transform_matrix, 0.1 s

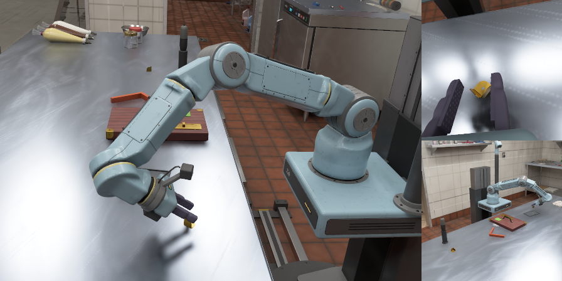R 497 256 37, -81 -6 -59, -8 100 0, 38. Base. Camera 582 1025 586, -14 -89 -43, -99 12 7
matrix: -0.584 -0.077 -0.808 0.497 -0.048 0.997 -0.060 0.256 0.811 0.004 -0.586 0.037; gripper: 0.038
base: 0.000 0.000 0.000

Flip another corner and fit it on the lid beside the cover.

matrix: -0.588 -0.076 -0.806 0.498 -0.046 0.997 -0.061 0.256 0.808 0.001 -0.589 0.035
